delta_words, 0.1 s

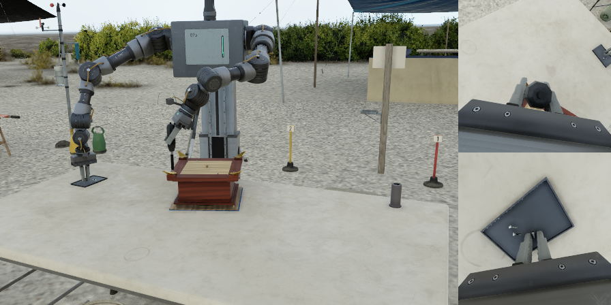R -711 683 2136, 0 100 0, -80 0 -60, 11. L -247 413 1764, -57 81 -15, -26 0 96, 31. Base. Camera 698, -1 26 97, 100 2 0

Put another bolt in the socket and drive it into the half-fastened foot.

R down 1 away 1 tipaway 0 close 11 L up 1 tipaway 0 close 31 B500500500
